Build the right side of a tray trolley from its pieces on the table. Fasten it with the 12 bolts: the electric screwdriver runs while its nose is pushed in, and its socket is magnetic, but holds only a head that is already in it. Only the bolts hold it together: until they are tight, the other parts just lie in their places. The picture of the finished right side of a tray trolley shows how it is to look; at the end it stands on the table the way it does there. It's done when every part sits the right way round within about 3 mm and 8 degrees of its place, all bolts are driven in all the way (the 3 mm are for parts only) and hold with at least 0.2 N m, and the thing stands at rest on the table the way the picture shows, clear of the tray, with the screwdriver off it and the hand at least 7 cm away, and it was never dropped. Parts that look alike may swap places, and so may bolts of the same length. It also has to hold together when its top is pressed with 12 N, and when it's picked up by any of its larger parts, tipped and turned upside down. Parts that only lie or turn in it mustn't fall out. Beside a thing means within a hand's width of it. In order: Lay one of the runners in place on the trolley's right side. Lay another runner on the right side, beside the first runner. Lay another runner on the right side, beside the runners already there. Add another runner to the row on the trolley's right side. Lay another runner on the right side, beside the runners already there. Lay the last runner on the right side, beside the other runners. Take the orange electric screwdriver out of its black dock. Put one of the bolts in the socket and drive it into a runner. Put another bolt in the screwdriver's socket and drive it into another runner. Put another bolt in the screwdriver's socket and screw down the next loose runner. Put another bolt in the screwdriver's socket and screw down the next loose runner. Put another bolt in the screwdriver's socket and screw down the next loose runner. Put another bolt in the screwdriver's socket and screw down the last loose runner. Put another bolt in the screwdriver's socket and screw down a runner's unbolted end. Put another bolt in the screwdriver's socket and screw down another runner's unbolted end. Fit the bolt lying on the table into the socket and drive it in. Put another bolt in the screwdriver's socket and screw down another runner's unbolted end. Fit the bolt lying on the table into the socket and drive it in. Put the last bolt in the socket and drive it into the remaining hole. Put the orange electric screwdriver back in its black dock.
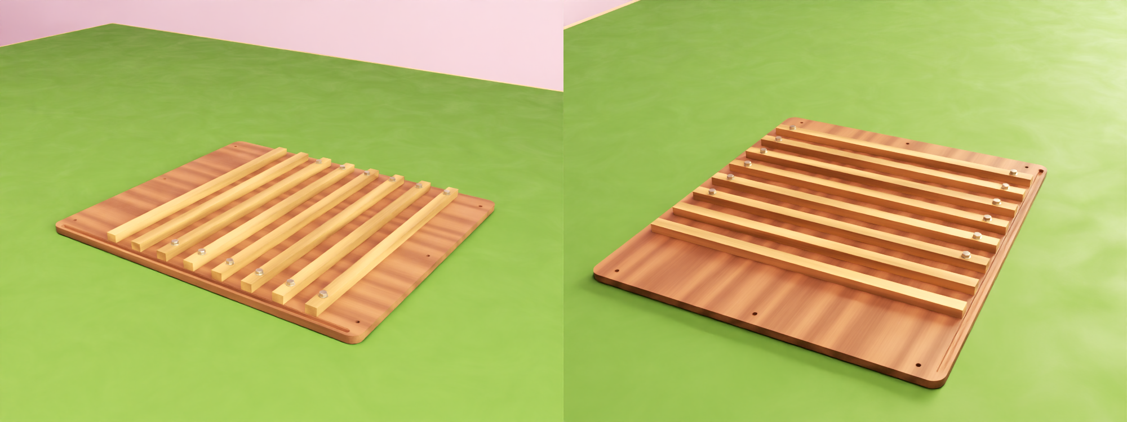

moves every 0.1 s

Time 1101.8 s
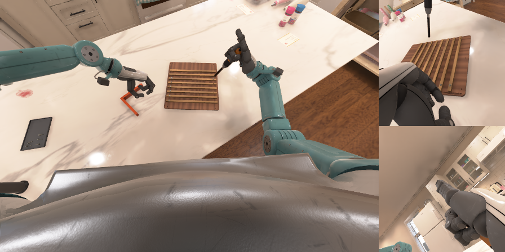C568 R530578346408485464473457586000t566595579i522538560m505535556e575597273 L454613331509595470418490443002t518466606i518440608m507457574e386541282 E496568

hold
hold
hold
hold
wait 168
L496500500500499500500
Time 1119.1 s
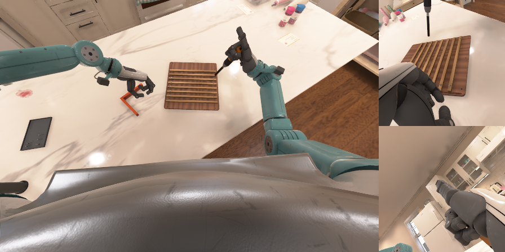C568 R531577346408485464473457586000t566595579i522538560m505535556e575597273 L454613331509595470418490443002t518466606i518440608m507457574e386541282 E496568

L490501501500497500500
L479502503501494500500
L469502504502490501500
L458503505502486501500
L450504505502484501500e482496475
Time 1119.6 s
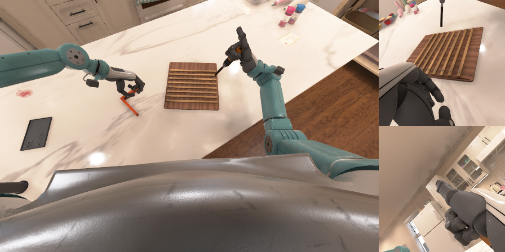C568 R531577346408485464473457586000t566595579i522538560m505535556e575597273 L441614333513596474428491432002t518466606i518440608m507457574e380541274 E496568

L445505505503483502500
L444504505503482502500
L444504503502482502500
L444504502502482502500
L444505500502481503500
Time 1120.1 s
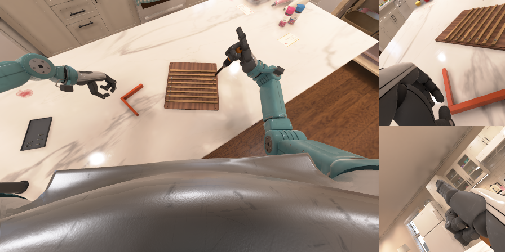C568 R531577346408485464473457586000t566595579i522538560m505535556e575597273 L411617336517597483454493411002t518466606i518440608m507457574e372540260 E496568

L445505498502480503500e491495479
L446504496502480503500
L446504493502480503500
L446505488502480504500
L447505485501479504500
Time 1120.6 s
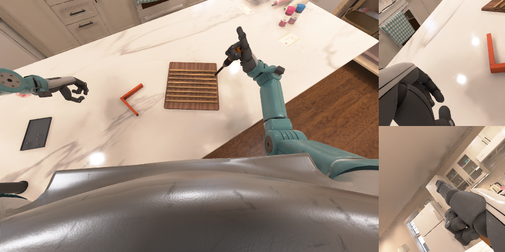C568 R531577346408485464473457586000t566595579i522538560m505535556e576597273 L382619333516598493490494401002t518466606i518440608m507457574e367538248 E496568

L449505481501479503500
L451505478501479504500
L452505474501479504500
L454505471500478504500
L457505468500478504500
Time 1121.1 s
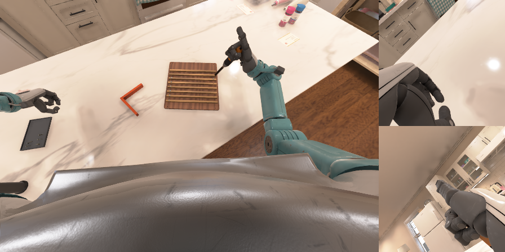C568 R531577346408485464473457586000t566595579i522538560m505535556e576597273 L355622321511599500530496405002t518466606i518440608m507457574e365537236 E496568

L460504466500479504500
L462504463499480504500
L463504461499479503500
L465504460499479503500
L467504459498480503500e502499480
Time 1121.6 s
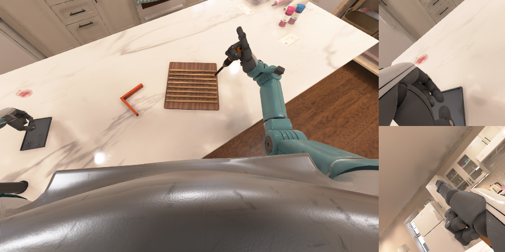C568 R531577346408485464473457586000t566595579i522538560m505535556e576597273 L336624303505600502561498421002t518466606i518440608m507457574e365534224 E496568

Re500499500 L471504463498482503500
L476503469499485503500e502500487
Re500496501 L481502476499489502500
L488503484499493501500e501502494
Re499495501 L494501492500496501500
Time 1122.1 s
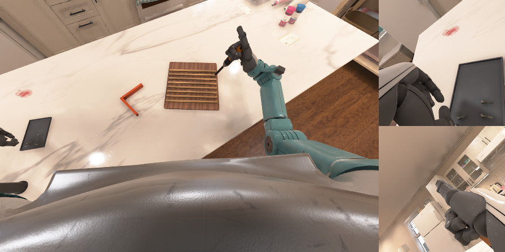C568 R531576346408485464473457586000t566595579i522538560m505535556e576598273 L323625286501600500581500441002t518466606i518440608m507457574e366533218 E496568

Le500503498
Re500496501
hold
hold
L500501499
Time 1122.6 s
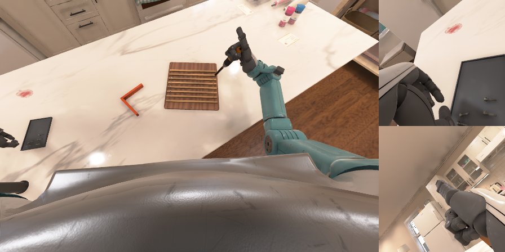C568 R529578346408485463473457586000t566595579i522538560m505535556e574598273 L320627283500600500582500443002t518466606i518440608m507457574e365535217 E496568

hold
hold
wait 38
L502504500500500501500
L504508501501500502500
L507513502502500503500
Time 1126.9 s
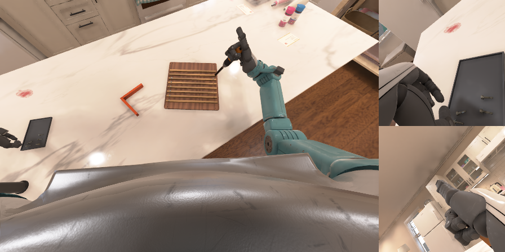C568 R531577346408485464473457586000t566595579i522538560m505535556e575597273 L322628285498600501582502443002t518466606i518440608m507457574e366534219 E496568

L509518503503500504500
L508517502
L504513501501500501500
L501510500
L500509500
